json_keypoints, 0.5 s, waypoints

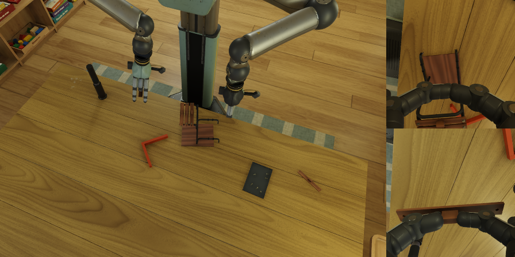R 442 -66 233, 8 -16 -98, 92 39 1, 13, tips 0 -17 129, 23 78 145, 0 14 129, -23 78 145. L 454 345 263, 0 0 -100, 99 17 0, 0, tips 0 7 128, 23 -81 144, 0 -4 130, -23 -80 144. Base. Camera 1104 439 1143, -50 -19 -85, -36 93 0
{"right": {"points": [432.5, -46.7, 350.8, 427.2, -72.4, 232.6, 457.5, -59.7, 233.0], "thumb": [0.0, -16.8, 128.7], "index": [23.0, 77.7, 144.9], "middle": [0.0, 13.7, 129.3], "ring": [-23.0, 77.7, 145.4]}, "left": {"points": [454.1, 345.1, 383.4, 463.6, 347.0, 263.4, 443.9, 343.6, 263.4], "thumb": [0.0, 7.1, 127.6], "index": [23.0, -80.5, 143.9], "middle": [0.0, -4.3, 129.8], "ring": [-23.0, -80.3, 143.6]}, "base": [0.0, 0.0, 0.000]}

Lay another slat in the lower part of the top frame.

{"right": {"points": [430.2, -37.1, 351.1, 429.8, -60.7, 233.0, 448.7, -53.7, 233.2], "thumb": [0.0, -13.9, 126.5], "index": [23.0, 77.7, 145.0], "middle": [0.0, 7.1, 126.3], "ring": [-23.0, 77.3, 145.5]}, "left": {"points": [454.2, 344.0, 384.2, 463.7, 346.1, 264.2, 444.0, 342.7, 264.2], "thumb": [0.0, 5.6, 126.7], "index": [23.0, -80.6, 144.0], "middle": [0.0, -0.7, 127.2], "ring": [-23.0, -80.9, 143.5]}, "base": [0.0, -0.4, 0.000]}
